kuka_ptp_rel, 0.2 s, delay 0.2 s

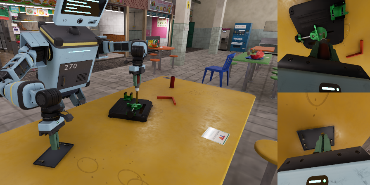R joints 86 50 -59 74 -117 85 -17, 598 -438 61, 13 -9 -99, 57 -81 15, 4. L joints 121 30 -93 88 94 -89 58, 555 150 192, 0 0 -100, -1 100 0, 30. Torso joints 407. Base. Camera 1229 -688 529, -58 74 -35, 78 63 3

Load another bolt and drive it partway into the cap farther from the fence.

R: PTP_REL {A1 -1.93, A2 0.84, A3 0.79, A4 6.40, A5 3.75, A6 -2.58, A7 -1.77}
R: GRIP(0.0)
L: PTP_REL {A1 -0.63, A2 -0.07, A3 -0.27, A4 -0.14, A5 -0.22, A6 0.41, A7 -0.08}
L: GRIP(0.8)
SET_torso({t1 3.7})
